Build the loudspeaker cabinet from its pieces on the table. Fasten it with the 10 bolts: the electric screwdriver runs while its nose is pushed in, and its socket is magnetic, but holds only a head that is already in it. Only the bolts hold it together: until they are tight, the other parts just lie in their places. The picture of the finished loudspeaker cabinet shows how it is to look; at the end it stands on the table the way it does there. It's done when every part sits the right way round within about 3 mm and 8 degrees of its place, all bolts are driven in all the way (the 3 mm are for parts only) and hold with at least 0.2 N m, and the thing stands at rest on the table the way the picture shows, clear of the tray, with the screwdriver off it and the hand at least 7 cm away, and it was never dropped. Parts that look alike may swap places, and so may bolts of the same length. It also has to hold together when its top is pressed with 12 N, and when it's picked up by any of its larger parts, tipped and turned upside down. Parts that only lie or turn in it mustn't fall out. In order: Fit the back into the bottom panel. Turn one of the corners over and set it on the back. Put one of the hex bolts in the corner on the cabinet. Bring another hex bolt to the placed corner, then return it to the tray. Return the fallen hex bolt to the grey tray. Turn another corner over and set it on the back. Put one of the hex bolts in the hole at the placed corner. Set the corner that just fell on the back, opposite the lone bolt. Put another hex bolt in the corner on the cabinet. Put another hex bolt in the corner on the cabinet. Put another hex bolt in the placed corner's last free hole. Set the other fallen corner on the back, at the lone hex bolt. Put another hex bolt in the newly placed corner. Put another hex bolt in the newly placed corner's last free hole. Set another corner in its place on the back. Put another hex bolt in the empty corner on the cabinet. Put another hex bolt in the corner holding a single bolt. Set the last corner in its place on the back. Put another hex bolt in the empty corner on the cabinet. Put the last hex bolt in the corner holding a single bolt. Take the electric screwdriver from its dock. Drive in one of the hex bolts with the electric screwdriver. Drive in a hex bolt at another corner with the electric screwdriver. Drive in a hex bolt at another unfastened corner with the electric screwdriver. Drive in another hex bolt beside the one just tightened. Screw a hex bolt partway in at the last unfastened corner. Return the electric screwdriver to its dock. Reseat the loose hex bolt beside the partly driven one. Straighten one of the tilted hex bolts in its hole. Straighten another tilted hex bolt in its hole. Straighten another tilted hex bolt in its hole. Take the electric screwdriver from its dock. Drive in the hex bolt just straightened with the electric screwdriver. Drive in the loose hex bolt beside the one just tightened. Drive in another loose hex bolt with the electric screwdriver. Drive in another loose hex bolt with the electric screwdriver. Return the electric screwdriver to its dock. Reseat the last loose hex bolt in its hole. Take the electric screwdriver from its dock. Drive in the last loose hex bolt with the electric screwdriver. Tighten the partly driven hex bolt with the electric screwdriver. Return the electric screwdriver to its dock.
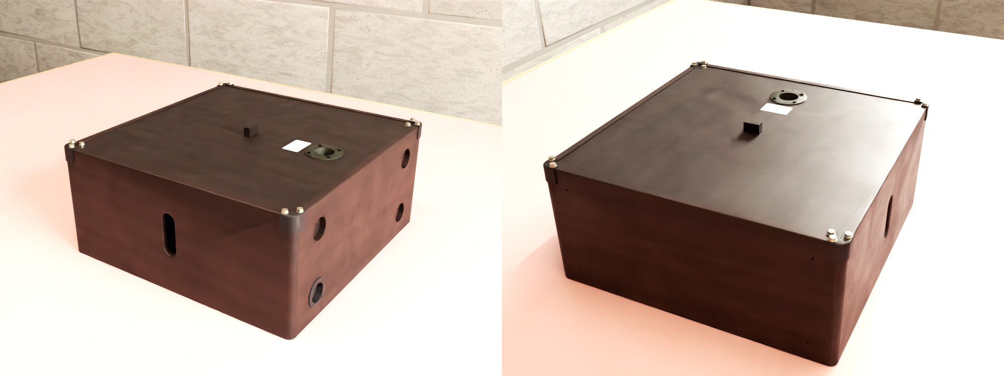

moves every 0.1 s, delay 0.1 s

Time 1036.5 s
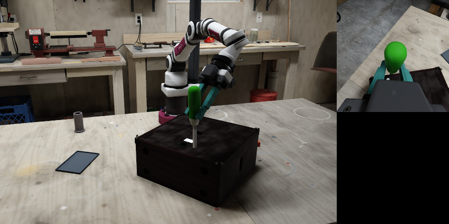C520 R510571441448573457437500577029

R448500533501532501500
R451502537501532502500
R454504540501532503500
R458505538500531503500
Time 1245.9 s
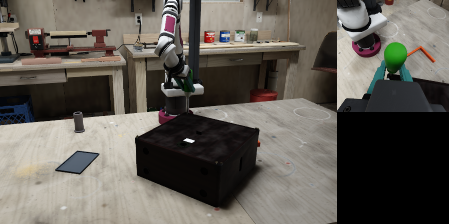C520 R517580535535571561587500450029

hold
hold
hold
hold
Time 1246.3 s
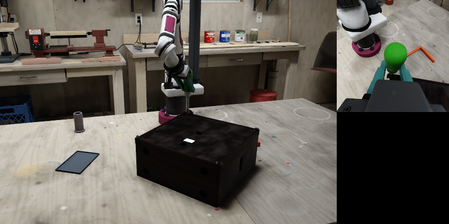C520 R517580535535571561587500450029

hold
hold
hold
hold
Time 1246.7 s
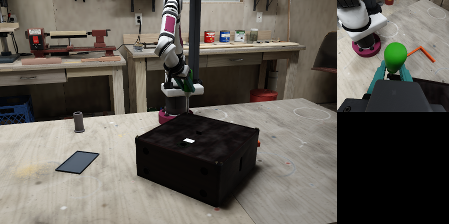C520 R517580535535571561587500450029

hold
hold
hold
hold
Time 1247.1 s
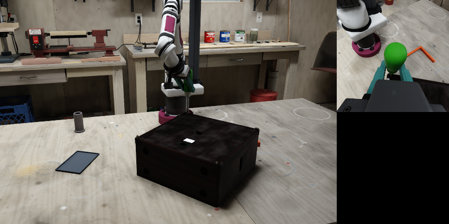C520 R517580535535571561587500450029

hold
hold
hold
hold
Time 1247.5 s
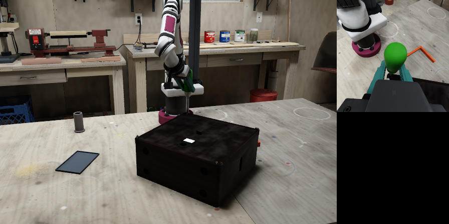C520 R517580535535571561587500450029

hold
hold
hold
hold
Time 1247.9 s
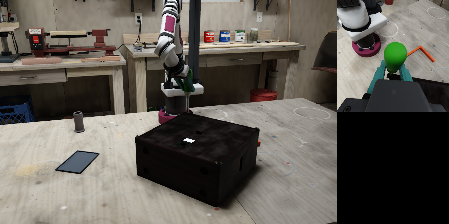C520 R517580535535571561587500450029

hold
hold
hold
hold
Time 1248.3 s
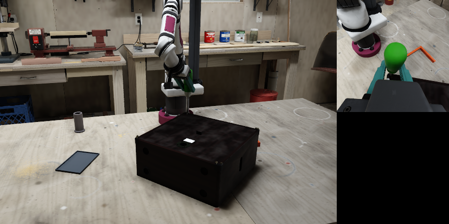C520 R517580535535571561587500450029

hold
hold
hold
hold
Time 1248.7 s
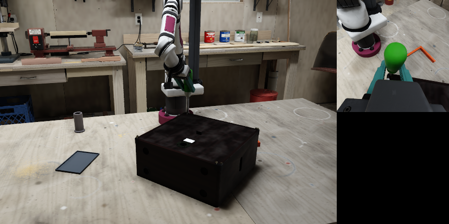C520 R517580535535571561587500450029

hold
hold
hold
R500500500
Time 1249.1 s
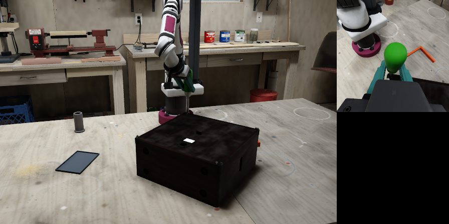C520 R517580535535571561587500450029

R500497501
R500495501
R500493501
R500490500
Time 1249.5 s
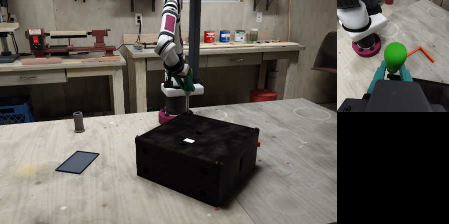C520 R517579535535571561587500450029

R500490499
R500493498
R500496497
R499499495
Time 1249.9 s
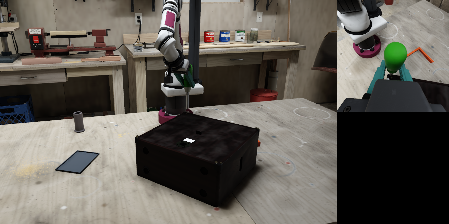C520 R517575535535571561587500450029

R499501495
hold
hold
R500500500
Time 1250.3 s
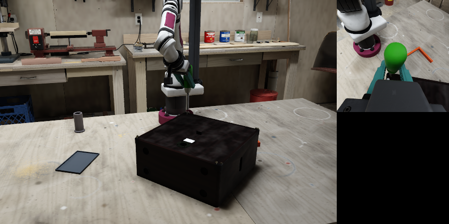C520 R516575533535571561587500450029

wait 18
R500500500
R500502499
R500503499
R499504499
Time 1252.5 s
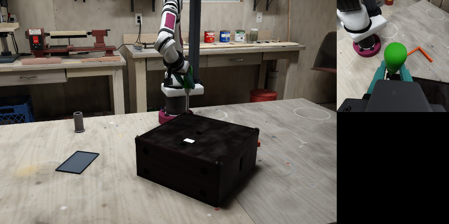C520 R516576533535571561587500450029

R499504499
R499503499
R500502500
R500502500
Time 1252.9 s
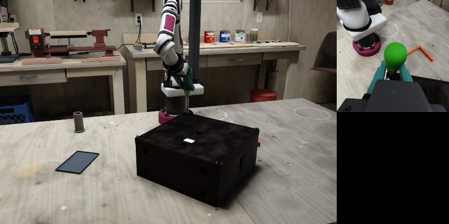C520 R516578532535571561587500450029

R500502500
R500502500
R500502500
R500503500
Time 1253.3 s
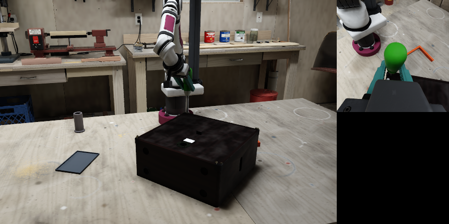C520 R516578532535571561587500450029

hold
R500503500
hold
R499503501
